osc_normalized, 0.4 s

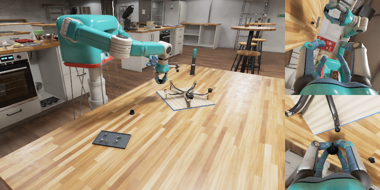R 493 -93 127, -6 20 -98, -62 -78 -12, 17, tips 0 -12 122, 13 0 123, 0 19 123, -17 0 123. L 404 88 190, 0 -100 0, 93 0 37, 50, tips 0 32 123, 32 0 123, 0 -31 123, -32 0 123. Base. Camera 623 -1159 512, -21 89 -41, 97 23 0

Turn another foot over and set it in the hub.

[0.059, -0.024, -0.130, -0.277, -0.086, 0.078, 0.96, 0.000, 0.000, 0.000, 0.000, 0.000, 0.000, 0.006, -0.001, 0.005, 0.000, 0.000, 0.000, 0.000, 0.000, 0.000, 0.000, 0.000, 0.000, 0.22, 0.000, 0.000, 0.000, 0.000, 0.000, 0.000, 0.000, 0.000, 0.000, 0.000, 0.000, 0.000, 0.000, 0.000, 0.000]
